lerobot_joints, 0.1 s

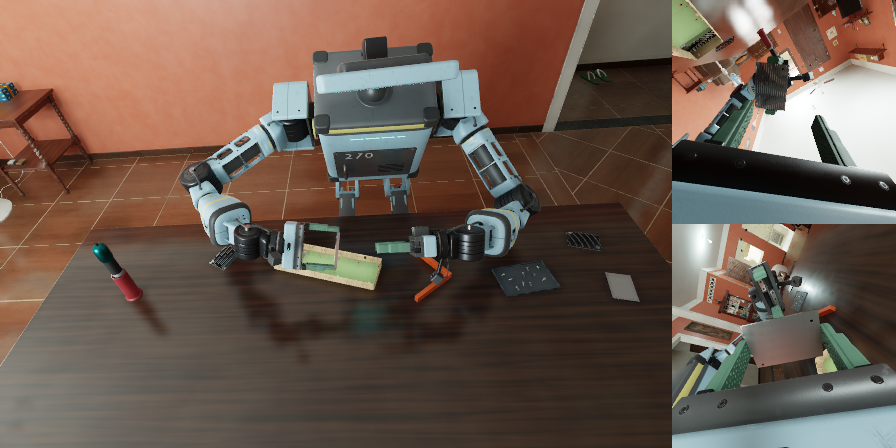R joints 99 57 -72 101 -26 48 -27, 523 -129 184, 2 99 -16, 59 -14 -79, 85. L joints 83 30 -48 96 -54 46 72, 541 -11 199, 0 -100 0, 71 0 71, 72. Torso joints 319. Base. Camera 1163 -58 887, -72 -6 -69, -1 100 -8
{"right_j1.pos": 99.4, "right_j2.pos": 57.4, "right_j3.pos": -71.5, "right_j4.pos": 101.4, "right_j5.pos": -26.1, "right_j6.pos": 47.9, "right_j7.pos": -26.8, "right_grip.pos": 77, "left_j1.pos": 82.7, "left_j2.pos": 29.6, "left_j3.pos": -47.9, "left_j4.pos": 95.8, "left_j5.pos": -54.0, "left_j6.pos": 46.3, "left_j7.pos": 72.4, "left_grip.pos": 66, "t1.pos": 319.0, "forward.pos": 0.0, "left.pos": 0.0, "turn_left.pos": 0.0}

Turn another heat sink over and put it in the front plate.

{"right_j1.pos": 97.0, "right_j2.pos": 50.6, "right_j3.pos": -69.6, "right_j4.pos": 98.5, "right_j5.pos": -23.0, "right_j6.pos": 45.0, "right_j7.pos": -34.9, "right_grip.pos": 65, "left_j1.pos": 82.5, "left_j2.pos": 29.2, "left_j3.pos": -48.0, "left_j4.pos": 95.4, "left_j5.pos": -54.0, "left_j6.pos": 46.2, "left_j7.pos": 72.0, "left_grip.pos": 66, "t1.pos": 321.3, "forward.pos": 0.0, "left.pos": -0.2, "turn_left.pos": 0.0}
